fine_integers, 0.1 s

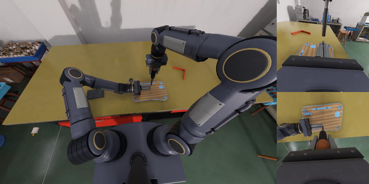R 440 -139 278, 0 0 -100, 0 -100 0, 34. L 438 -127 102, -1 -100 -8, -100 0 1, 3. Base. Camera 41 -6 718, 51 -5 -86, -9 -100 0
43967,-13948,27788,-31404,14,-14,3443,43795,-12677,10226,12725,-12626,11560,254,0,0,0

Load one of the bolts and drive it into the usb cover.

43957,-13936,27879,-31417,23,-19,2408,43858,-12984,10258,12715,-12673,11635,532,-1,6,-1
